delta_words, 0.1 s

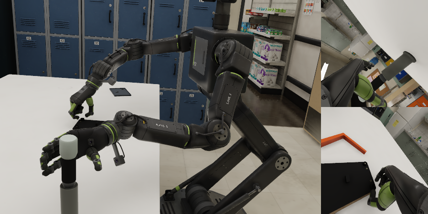R -293 478 1220, 0 100 0, -74 0 -67, 15, tips 17 26 106, 17 68 108, 6 43 73, -10 41 64, -22 40 58. L -176 371 635, 4 4 -100, 99 -11 3, 96, tips 15 13 123, 21 -105 124, 4 -106 125, -13 -107 122, -28 -105 102. Base. Camera 507, 2 31 95, 100 -7 0

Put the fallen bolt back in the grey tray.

R up 19 away 1 tipaway 0 close 1t500500500i500500500m500500500r500500501l500500500 L down 1 tipaway 0t500500500i500500500m500501500r500500500l500500500 B500500500
